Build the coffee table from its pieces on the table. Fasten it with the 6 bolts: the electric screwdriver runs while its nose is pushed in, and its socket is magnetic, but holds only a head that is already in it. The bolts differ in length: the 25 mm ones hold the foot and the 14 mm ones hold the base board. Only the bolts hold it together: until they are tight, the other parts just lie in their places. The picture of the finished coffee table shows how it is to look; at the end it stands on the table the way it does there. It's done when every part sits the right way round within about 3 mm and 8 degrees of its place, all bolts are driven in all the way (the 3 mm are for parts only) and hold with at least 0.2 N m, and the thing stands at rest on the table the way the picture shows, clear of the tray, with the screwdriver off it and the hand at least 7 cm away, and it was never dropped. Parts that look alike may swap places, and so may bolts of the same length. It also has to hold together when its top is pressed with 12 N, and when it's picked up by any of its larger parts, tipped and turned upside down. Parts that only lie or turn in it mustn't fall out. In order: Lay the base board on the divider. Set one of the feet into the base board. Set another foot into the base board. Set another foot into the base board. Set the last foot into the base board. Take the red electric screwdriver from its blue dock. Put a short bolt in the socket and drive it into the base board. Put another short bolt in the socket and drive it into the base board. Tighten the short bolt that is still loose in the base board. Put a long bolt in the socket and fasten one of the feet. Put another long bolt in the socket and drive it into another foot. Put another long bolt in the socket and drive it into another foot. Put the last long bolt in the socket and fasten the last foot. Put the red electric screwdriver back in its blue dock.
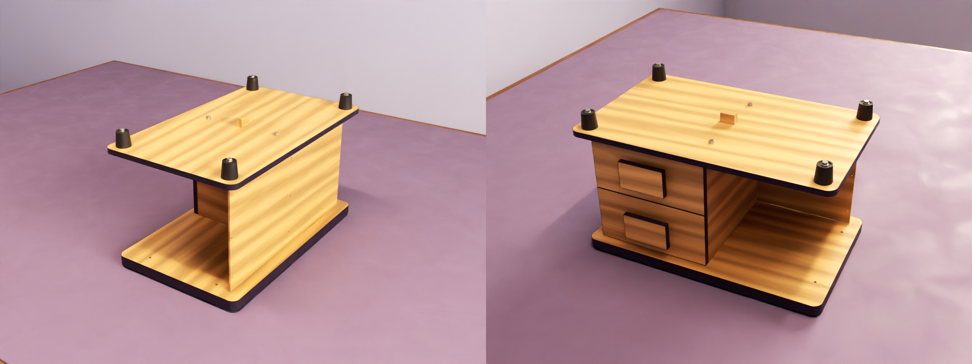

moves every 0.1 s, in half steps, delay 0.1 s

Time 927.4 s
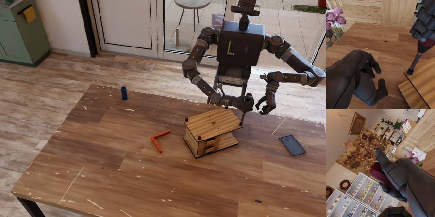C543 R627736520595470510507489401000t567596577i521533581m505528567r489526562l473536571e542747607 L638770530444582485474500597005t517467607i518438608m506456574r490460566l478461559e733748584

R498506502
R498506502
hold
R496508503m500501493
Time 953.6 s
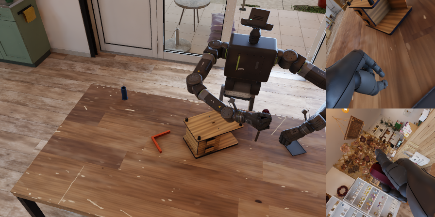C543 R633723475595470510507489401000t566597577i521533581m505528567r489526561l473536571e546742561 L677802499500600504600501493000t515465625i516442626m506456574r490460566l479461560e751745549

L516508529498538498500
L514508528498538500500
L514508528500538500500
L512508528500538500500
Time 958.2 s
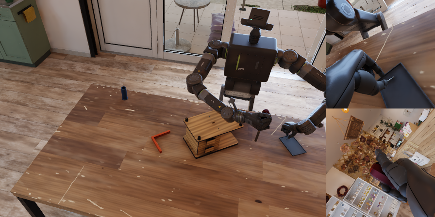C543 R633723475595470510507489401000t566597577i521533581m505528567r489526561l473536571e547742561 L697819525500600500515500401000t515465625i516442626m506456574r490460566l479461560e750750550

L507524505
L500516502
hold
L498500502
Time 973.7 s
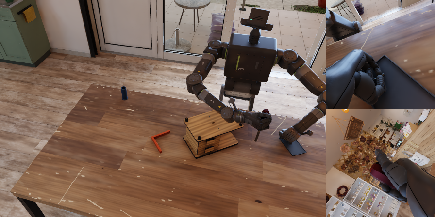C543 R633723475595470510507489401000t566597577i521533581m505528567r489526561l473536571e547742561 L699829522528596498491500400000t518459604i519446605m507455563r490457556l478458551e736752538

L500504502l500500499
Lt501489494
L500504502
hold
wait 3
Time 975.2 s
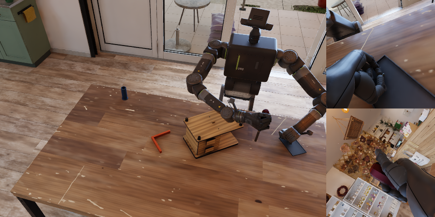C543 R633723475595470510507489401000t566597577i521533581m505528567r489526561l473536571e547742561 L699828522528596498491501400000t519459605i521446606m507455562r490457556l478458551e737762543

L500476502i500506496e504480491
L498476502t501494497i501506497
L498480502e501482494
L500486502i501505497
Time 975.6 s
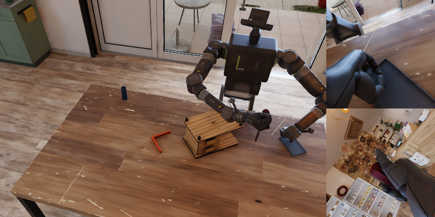C543 R633722475595470510507489401000t566597577i521533581m505528567r489526561l473536571e546742561 L699824522528596498491500400000t519459605i519446606m507455562r490457556l478458551e738758542

hold
hold
hold
hold
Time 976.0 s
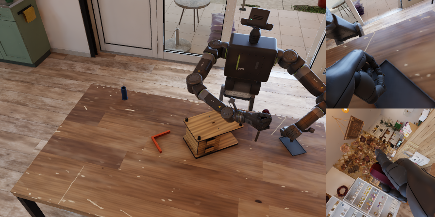C543 R633723475595470510507489401000t566597577i521533581m505528567r489526561l473536571e547742561 L699824522528596498491500400000t519459605i519446606m507455562r490457556l478458551e738757542

hold
hold
L498498502
hold
Lt500495497
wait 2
Lt500493497i501507497
hold
Li501507496
Lt501493496
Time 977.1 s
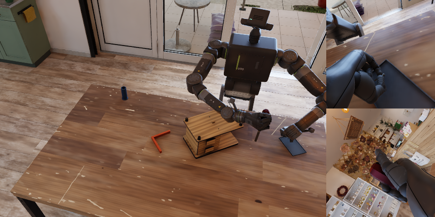C543 R633723475595470510507489401000t566597577i521533581m505528567r489526561l473536571e547742561 L699824522528596498491500400000t518459606i519446607m507455562r490457556l478458551e738757542

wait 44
Lt500493496
hold
hold
hold
hold
hold
hold
hold
hold
hold
hold
hold
hold
hold
hold
hold
hold
hold
hold
hold
hold
hold
hold
R502500502500504500500 L500496502502496500500
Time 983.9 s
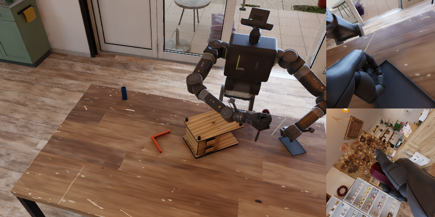C543 R633723475595470510507489401000t566597577i521533581m505528567r489526561l473536571e547742561 L699824522528596498491501400000t518459606i519446607m507455562r490457556l478458551e738757542

R507508496500508502500 L502496502502488502500e505484495
R516518489498516502500 L507494503501476504500
R527526480498526500500 L511492504501468504500
R532534477498530500500 L511494506503464504500
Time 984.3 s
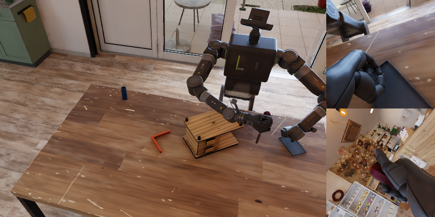C543 R637728471595470497493489401000t566597577i521533581m505528567r489526561l473536571e550749561 L701823522525597504510502400000t518459606i519446607m507455562r490457556l478458551e741755543

R534534477500532500500 L513494506503462505500
R532534475500534500500 L511494506503462505500
R534536475500534500500 L511494504501462504500
R526530478500528500500 L509494502501462504500
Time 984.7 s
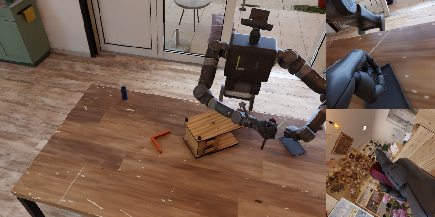C543 R644736464592470475471488405000t566597577i521533581m505528567r489526561l473536571e566768564 L704822523520597512536504407000t518459606i519446607m507455562r490457556l478458551e746754547

R516518487500518500500 L508494500501462504500
R505508495500510500500 L506494499500462502500
L504494499500462502500
R498496502500502500500 L502494498502462502500
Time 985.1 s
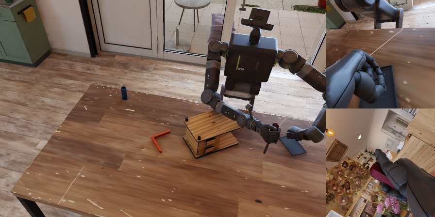C543 R645738462590470469465488407000t566597577i521533581m505528567r489526561l473536571e574774565 L705822523514597518560506421000t518459606i519446607m507455562r490457556l478458551e751752551

L501496496502462502500
L499498494502462502500
L496494493500462502500
L496494493502464502500
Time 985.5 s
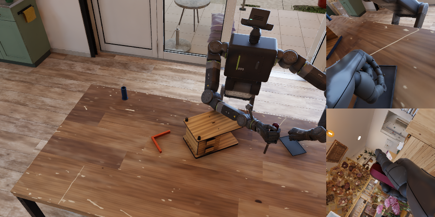C543 R646738462590470469464489407000t566597577i521533581m505528567r489526561l473536571e575774566 L705822522508597522578508438000t518459606i519446607m507455562r490457556l478458551e754751555

L495492493502464502500
L494492491504462501500
L492492489504462501500
L489492488504462501500
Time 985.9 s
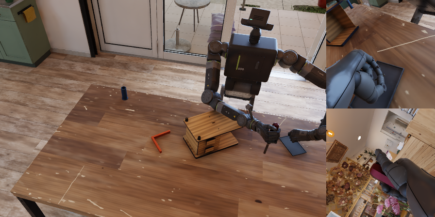C543 R646738462590469469464489407000t566597577i521533581m505528567r489526561l473536571e575774566 L703820519500596527593510464000t518459606i519446607m507455562r490457556l478458551e757750557

L487490486506462499500
L487488484506462499500
L484488481506464501500
L484488479507464503500
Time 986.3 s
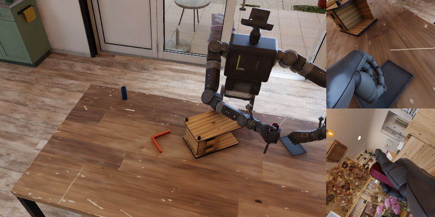C543 R646738462590469469464489407000t566597577i521533581m505528567r489526561l473536571e575774566 L700819516493595530599511488000t518459606i519446607m507455562r490457556l478458551e758749559

L482486479509462502500
L482484479509462502500e505490503
L477484478509464502500
L477482476509464502500
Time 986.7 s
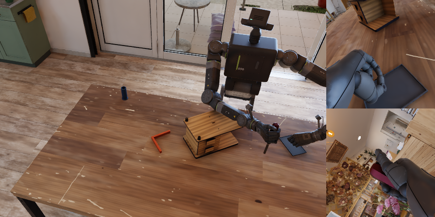C543 R645738462590469469464488407000t566597577i521533581m505528567r489526561l473536571e575774566 L695816511482592534598512518000t518459606i519446607m507455562r490457556l478458551e759748560

L475482474511464504500
L474480473511464506500
L472478471511466506500
L471476469512466508500
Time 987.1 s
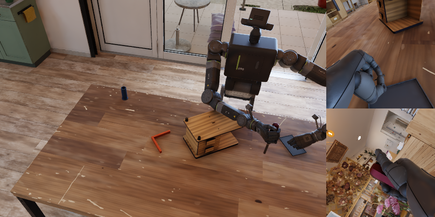C543 R646738462590469469464489407000t566597577i521533581m505528567r489526561l473536571e575774566 L690812506472589535590513541000t518459606i519446607m507455562r490457556l478458551e759748560

L469476469512464510500
L467476470512466510500
L465474468512468510500
L462472465513468512500
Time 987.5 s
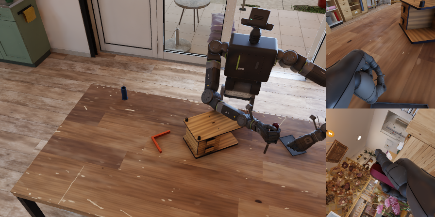C543 R646738462590469469464489407000t566597577i521533581m505528567r489526561l473536571e575774566 L683808499457583535577514563000t518459606i519446607m507455562r490457556l478458551e758748559

L462472465515466513500
L462470463513468516500e491502487
L460472463514470518500
L460474461512470518500
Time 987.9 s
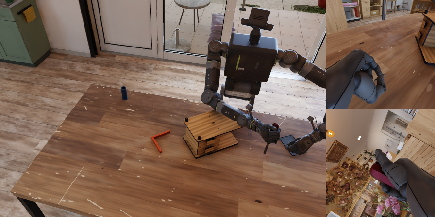C543 R646738462590469469464489407000t566597577i521533581m505528567r489526561l473536571e575774566 L674802490440574532559513580000t518459606i519446607m507455562r490457556l478458551e756749557

L459474459512470520500
L459474457513470522500
L457474458513472524500i502507495
L455476460511474524500
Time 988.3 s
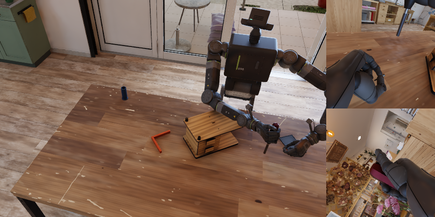C543 R646738462590469469464489407000t566597577i521533581m505528567r489526561l473536571e575774566 L665796481424560524539512591000t518459606i519446607m507455562r490457556l478458551e752753553

L456478462509474525500
L455482460509476527500e469542490
L455482460510478529500
L457484460508478531500e458560494
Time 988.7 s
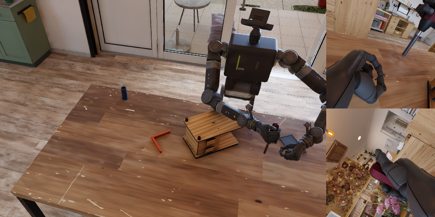C543 R645738462590469469464489407000t566597577i521533581m505528567r489526561l473536571e575774566 L654791470409540512518510598000t518459606i521446607m507455562r490457556l478458551e746760551

L457484458506478531500
L457488460507482533500t501494496e439572500
L460488461507484533500e429574502
L460494463507484533500
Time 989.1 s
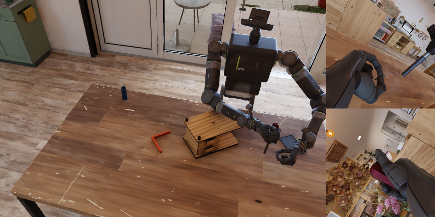C543 R645738462590469469464488407000t566597577i521533581m505528567r489526561l473536571e575774566 L646789462402520503505508600000t518459605i521446607m507455562r490457556l478458551e734774550

L463496467505486534500
L465500468503488536500e402568509
L466506470503488536500t502493496
L469510478504490532500
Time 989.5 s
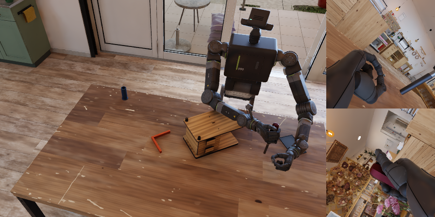C543 R646738462590469469464489407000t566597577i521533581m505528567r489526561l473536571e575774566 L639789454400495495494504600000t518459605i521447607m507455562r490457556l478458551e715787552

L476504484503492524500e421526503
R501496504 L488502492501496514500
L494498499
hold
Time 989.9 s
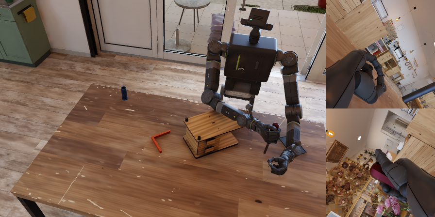C543 R646738462590469469464489407000t566597577i521533581m505528567r489526561l473536571e575774566 L636789451402483491491502600000t518459606i521447607m507455562r490457556l478458551e704791553

hold
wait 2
Lt502493496
hold
hold
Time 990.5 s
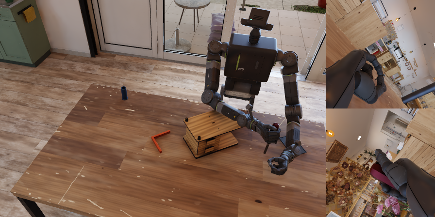C543 R646738462590469469464489407000t566597577i521533581m505528567r489526561l473536571e575774566 L636789451402483491491502600000t518459606i521447607m507455562r490457556l478458551e704791552

hold
Lt502493496
hold
hold
hold
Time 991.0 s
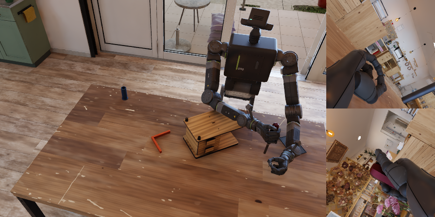C543 R646738462590469469464489407000t566597577i521533581m505528567r489526561l473536571e575774566 L636789451402483491491502600000t519459606i521447607m507455562r490457556l478458551e704791552

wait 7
Lt502492496
hold
hold
hold
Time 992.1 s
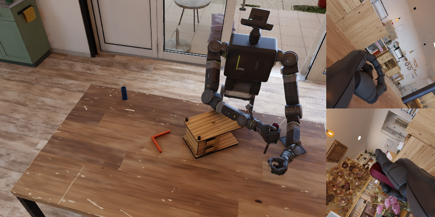C543 R646738462590469469464489407000t566597577i521533581m505528567r489526561l473536571e575774566 L636789451402483491491502600000t519459606i521446607m507455562r490457556l478458551e704791552

hold
L496496509
L493496518
L490498533
L488496543
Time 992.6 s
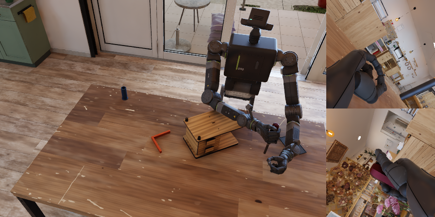C543 R646738462590469469464489407000t566597577i521533581m505528567r489526561l473536571e575774566 L634789456402483491491502600000t519459606i521446607m507455562r490457556l478458551e706793555

L485496550i499507496
L484494552500500502500
L486496544t503492495i500506496
L490496531
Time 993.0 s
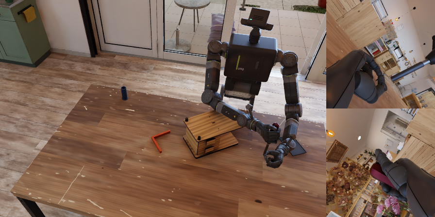C543 R646738462590469469464488407000t566597577i521533581m505528567r489526561l473536571e575774566 L632789464402483491490501600000t520459606i519446607m507455562r490457556l478458551e709797562

L493498516
Lt500493495
L498496502
hold
hold
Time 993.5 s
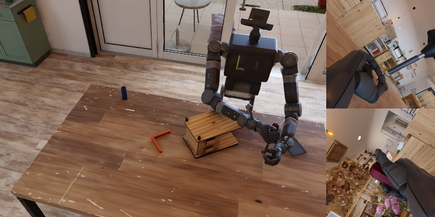C543 R646738462590469469464488407000t566597577i521533581m505528567r489526561l473536571e575774566 L631789466402482491491502600000t521459606i519446607m507455562r490457556l478458551e709797564

Li501506497
hold
hold
hold
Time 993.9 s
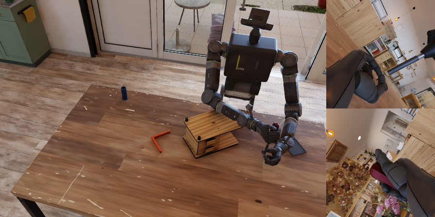C543 R646738462590469469464489407000t566597577i521533581m505528567r489526561l473536571e575774566 L631789466402482491491502600000t521459606i519446607m507455562r490457556l478458551e709797564

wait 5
Lt499493495
hold
hold
hold
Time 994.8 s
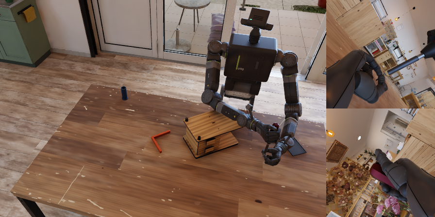C543 R646738462590469469464489407000t566597577i521533581m505528567r489526561l473536571e575774566 L631789466402482491491502600000t520459606i519446607m507455562r490457556l478458551e709797564

hold
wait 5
Li501506496
hold
hold
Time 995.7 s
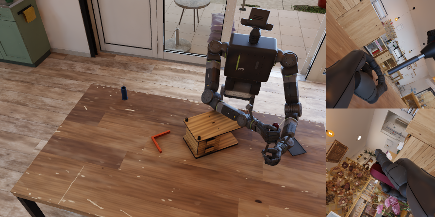C543 R646738462590469469464489407000t566597577i521533581m505528567r489526561l473536571e575774566 L631789466402482491491502600000t520459606i519446607m507455562r490457556l478458551e709797564

hold
Lt499492495
hold
hold
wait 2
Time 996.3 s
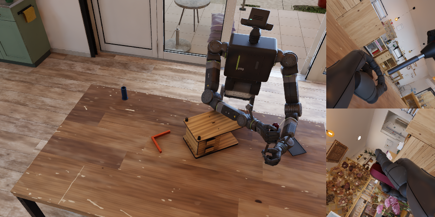C543 R646738462590469469464489407000t566597577i521533581m505528567r489526561l473536571e575774566 L631789466402482491491502600000t520459606i519446607m507455562r490457556l478458551e709797564

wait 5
L499496504t500491494i502508495
L501494506t500487491i502512493
L501490506t500486491i502512492
L501488504t501485490i501513491
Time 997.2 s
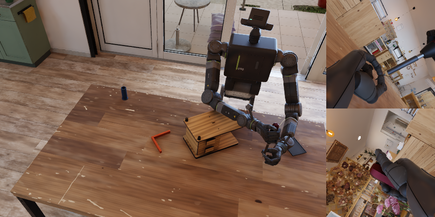C543 R646738462590469469464489407000t566597577i521533581m505528567r489526561l473536571e575774566 L632788466402482491491502600000t519459606i521446607m507455562r490457556l478458551e710797564

L499488504
L498490502
L498490502
L498488502
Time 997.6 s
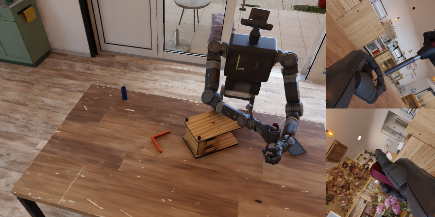C543 R646738462590469469464489407000t566597577i521533581m505528567r489526561l473536571e575774566 L632787466402483491491502600000t518459606i519446607m507455562r490457556l478458551e711797563

L497488505
L497488505
L497488505
R498498502 L496488503
